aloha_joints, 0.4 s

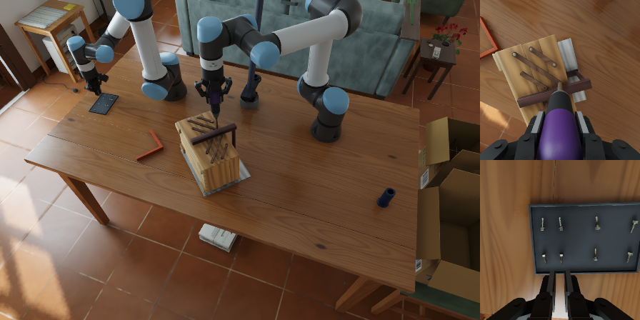R joints -83 1 138 139 90 2, 236 -765 51, 0 1 -100, 100 8 0, 10. L joints 38 5 82 87 90 68, 395 -12 367, 0 0 -100, -50 87 0, 35. Camera 1204 375 1169, -57 -20 -80, -34 94 0
[0.667, 0.089, 1.428, 1.519, 1.577, 1.193, 0.42, -1.452, 0.018, 2.409, 2.423, 1.567, 0.038, 0.12]

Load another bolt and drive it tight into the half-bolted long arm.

[0.667, 0.089, 1.436, 1.526, 1.577, 1.192, 0.30, -1.452, 0.018, 2.409, 2.423, 1.567, 0.038, 0.12]
